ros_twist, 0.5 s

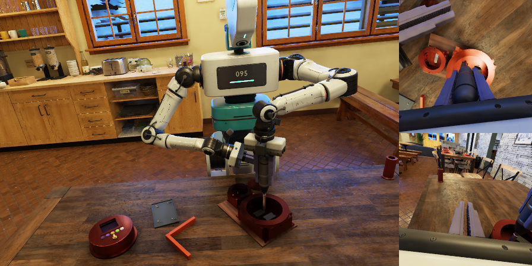R 322 87 148, 25 93 -27, 97 -26 1, 7. L 449 34 165, 0 0 -100, 51 86 0, 36. Base. Camera 1256 -121 718, -91 -7 -40, -3 99 -10

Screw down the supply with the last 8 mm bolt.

right_twist: {linear: {x: 0.000, y: 0.000, z: 0.000}, angular: {x: 0.00, y: 0.00, z: 0.00}}
right_gripper: {position: 0.009}
left_twist: {linear: {x: 0.001, y: 0.000, z: -0.017}, angular: {x: 0.00, y: 0.00, z: 0.00}}
left_gripper: {position: 0.000}
cmd_vel: {linear: {x: 0.000, y: 0.000}, angular: {z: 0.000}}
